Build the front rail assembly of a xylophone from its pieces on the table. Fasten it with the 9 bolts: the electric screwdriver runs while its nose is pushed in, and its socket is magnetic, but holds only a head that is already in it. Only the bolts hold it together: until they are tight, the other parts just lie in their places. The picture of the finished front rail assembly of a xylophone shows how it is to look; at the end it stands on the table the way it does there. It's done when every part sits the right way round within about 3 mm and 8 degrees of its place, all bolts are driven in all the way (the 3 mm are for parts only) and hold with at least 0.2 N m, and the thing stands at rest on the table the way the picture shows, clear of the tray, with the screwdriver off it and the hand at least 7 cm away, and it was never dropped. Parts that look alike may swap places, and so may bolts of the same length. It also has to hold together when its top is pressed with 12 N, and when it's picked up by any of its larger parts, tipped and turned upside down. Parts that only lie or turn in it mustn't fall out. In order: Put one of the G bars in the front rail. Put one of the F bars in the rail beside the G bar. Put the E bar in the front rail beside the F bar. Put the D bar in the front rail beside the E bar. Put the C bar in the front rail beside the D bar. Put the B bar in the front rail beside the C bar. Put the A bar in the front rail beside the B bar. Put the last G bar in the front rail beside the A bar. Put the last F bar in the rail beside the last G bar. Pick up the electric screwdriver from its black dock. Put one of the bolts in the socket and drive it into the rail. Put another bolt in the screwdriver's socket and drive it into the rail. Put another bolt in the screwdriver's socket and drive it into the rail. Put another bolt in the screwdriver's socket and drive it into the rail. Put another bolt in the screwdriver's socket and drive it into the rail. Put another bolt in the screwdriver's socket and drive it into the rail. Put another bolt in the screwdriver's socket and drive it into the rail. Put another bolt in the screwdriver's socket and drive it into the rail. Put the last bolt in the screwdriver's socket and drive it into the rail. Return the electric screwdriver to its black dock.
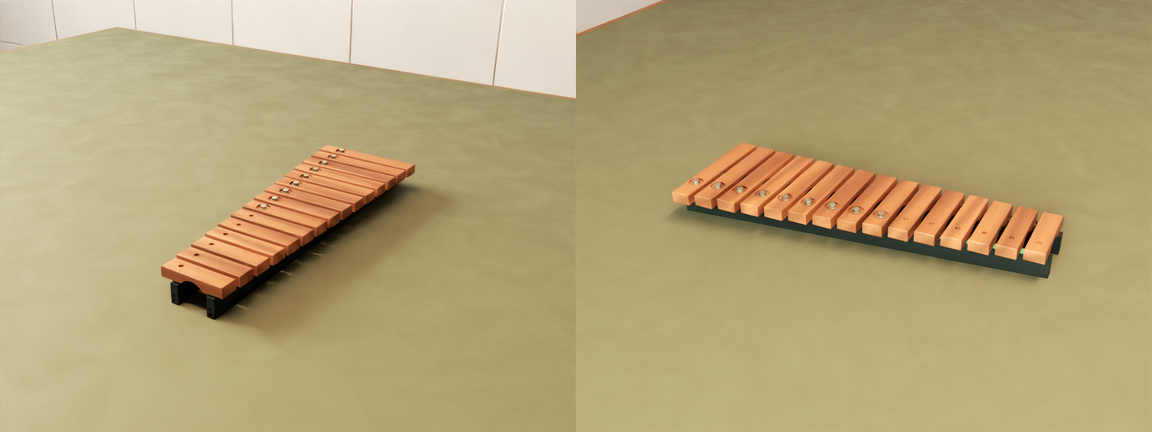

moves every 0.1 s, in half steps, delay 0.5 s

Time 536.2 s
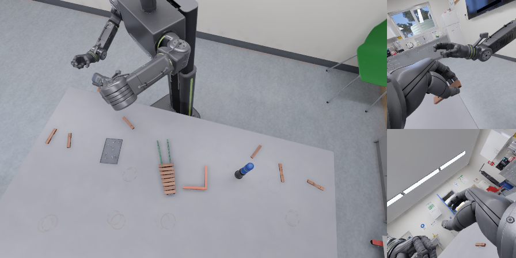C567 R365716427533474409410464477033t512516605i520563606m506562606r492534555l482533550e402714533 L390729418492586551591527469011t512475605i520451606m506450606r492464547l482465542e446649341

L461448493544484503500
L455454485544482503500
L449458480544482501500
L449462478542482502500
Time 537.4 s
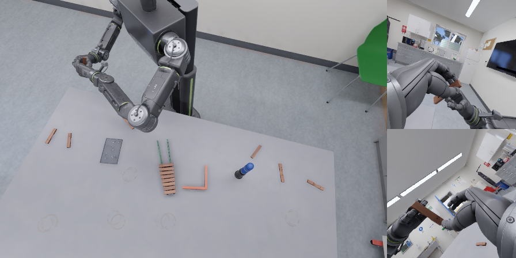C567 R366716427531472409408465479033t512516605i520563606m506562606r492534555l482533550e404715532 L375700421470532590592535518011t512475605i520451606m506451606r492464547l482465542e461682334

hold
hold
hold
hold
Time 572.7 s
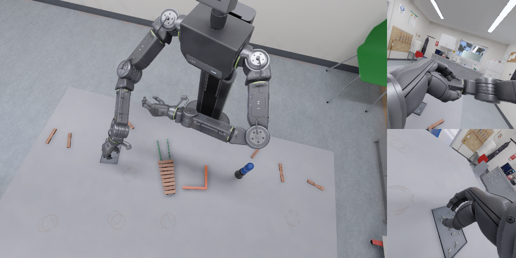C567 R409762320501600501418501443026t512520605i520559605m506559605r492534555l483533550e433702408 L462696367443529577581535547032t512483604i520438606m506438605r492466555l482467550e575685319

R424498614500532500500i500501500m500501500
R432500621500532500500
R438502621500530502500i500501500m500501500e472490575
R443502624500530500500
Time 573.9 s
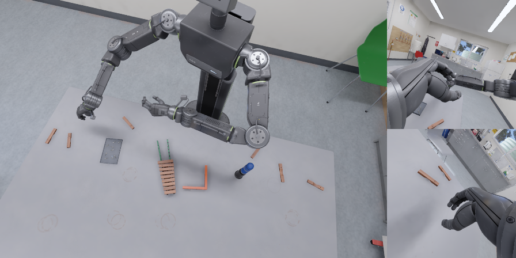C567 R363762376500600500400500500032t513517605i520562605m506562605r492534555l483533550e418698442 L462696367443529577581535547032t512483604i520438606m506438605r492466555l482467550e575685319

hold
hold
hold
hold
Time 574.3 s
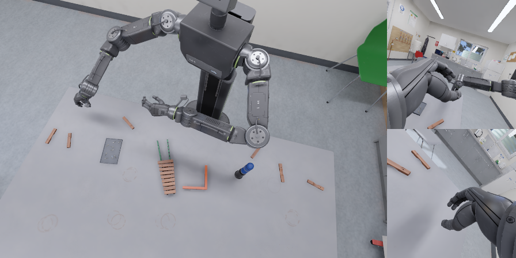C567 R356762395501600500401501514033t513516605i520562605m506562605r492534555l483533550e416694454 L461696367443529577581535547032t512483604i520438606m506438605r492466555l482467550e575685319

hold
hold
hold
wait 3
B501495506
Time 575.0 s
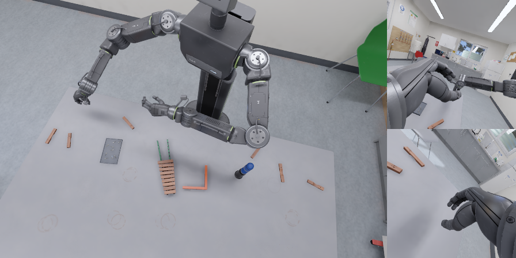C567 R355762397501600500401501516033t513516605i520562605m506562605r492534555l483533550e416693456 L461696367443529577581535547032t512483604i520438606m506438605r492466555l482467550e575685319

B502484517
B505470530
R497504503500500500500 B507459542
B509451550
B510447554
B510446554
B509450551
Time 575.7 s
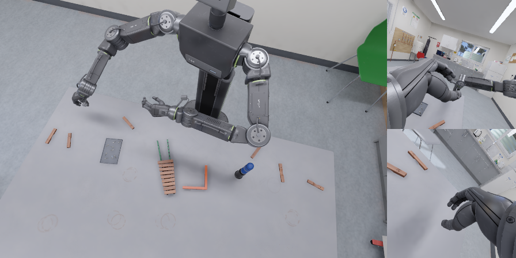C567 R354761393500600501401500512033t513516605i520562605m506562605r492534555l483533550e413694455 L461696366440529575579535550032t512483604i520438606m506438605r492466555l482467550e574685321

B507458543
B505470532
B503483519
hold
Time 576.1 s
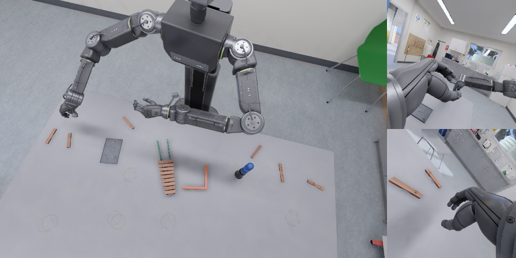C567 R340762373501600501400501498033t513516605i520562605m506562605r492534555l483533550e393694443 L450696362430529565571535561032t512483604i520438606m506438605r492466555l482467550e571685333

hold
hold
hold
hold
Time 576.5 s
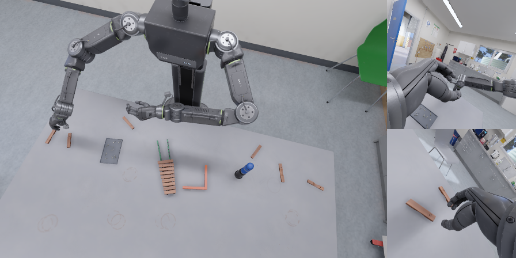C567 R333762356501600501401501486033t513516605i520562605m506562605r492534555l483533550e376694431 L444696358423529556564535569032t512483604i520438606m506438605r492466555l482467550e567685345

hold
hold
hold
hold
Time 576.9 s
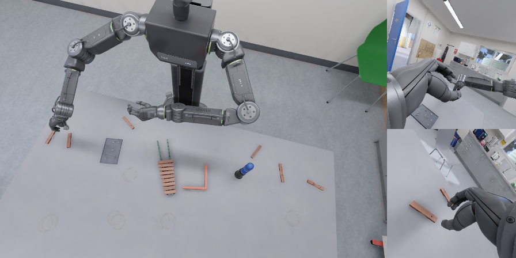C567 R335761355500600501401500485033t513516605i520562605m506562605r492534555l483533550e375694430 L445696358422529556563535569032t512483604i520438606m506438605r492466555l482467550e567685346

hold
hold
hold
hold
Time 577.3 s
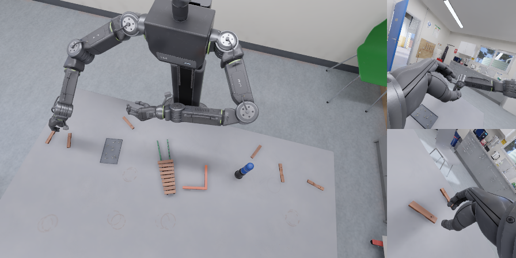C567 R334762355500600501401501485033t513516605i520562605m506562605r492534555l483533550e375694430 L444696358423529556563535569032t512483604i520438606m506438605r492466555l482467550e567685346

hold
hold
hold
hold
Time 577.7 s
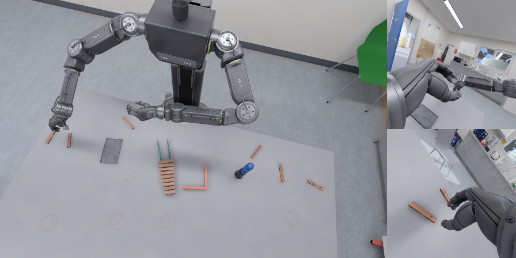C567 R334762355500600501401501485033t513516605i520562605m506562605r492534555l483533550e375694430 L444696358422529556563535569032t512483604i520438606m506438605r492466555l482467550e567685346

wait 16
R502506501
R502520500
R503538497
R504556493
R504562493
R505560495
R503550497
R504542499
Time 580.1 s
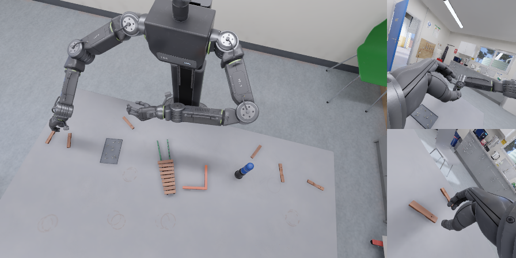C567 R334763355500600501401501486033t513516605i520562605m506562605r492534555l483533550e375694429 L444696358422529556563535569032t512483604i520438606m506438605r492466555l482467550e567685346

R504528501
hold
hold
hold
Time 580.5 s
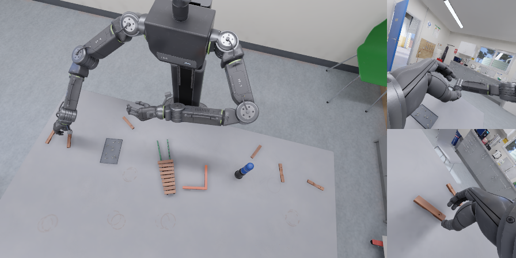C567 R334773354501600501401501486033t513516605i520562605m506562605r492534555l483533550e379700425 L444696358422529556563535569032t512483604i520438606m506438605r492466555l482467550e567685346

R502498501t500504500i500497500m500497500
Rt500506500i500495500m500495500
Ri500495500m500495500
Rt500506500i500495500m500495500
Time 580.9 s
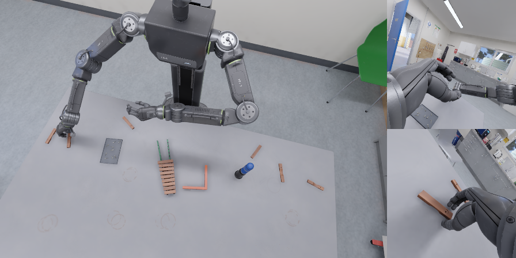C567 R334779354501600501401501485033t513516605i520562605m506562605r492534555l483533550e381702422 L444696358422529556563535569032t512483604i520438606m506438605r492466555l482467550e567685346

Rt500505500i500495500m500495500
Rt500505500i500495500m500495500
Rt500506500i500495500m500495500
Rt500506500i500494500m500495500
Ri500494500m500495500
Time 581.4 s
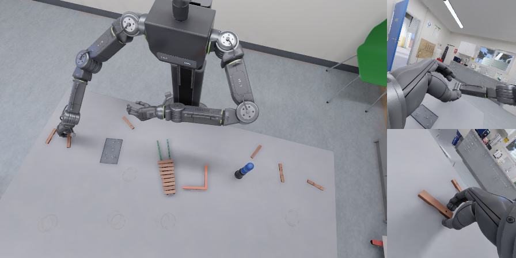C567 R334779354500600501401501485025t513520605i520558605m506558605r492534555l483533550e382703422 L444696358422529556563535569032t512483604i520438606m506438605r492466555l482467550e567685346

Rt500505498i499498499m500498499
Rt501511496i499496498m499497498r500500499l500500499
Rt501517494i498494497m499495497r500500497l500500498
Rm499493497
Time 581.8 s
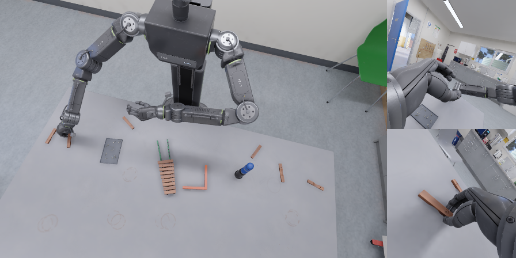C567 R334779354501600501401501485015t513525605i520553606m506553605r492534555l483533550e381703422 L444696358422529556563535569032t512483604i520438606m506438605r492466555l482467550e567685346

Ri499493498l500500498
Rr500500498l500500498
Rr500500498
R502496501r500500498l500500498
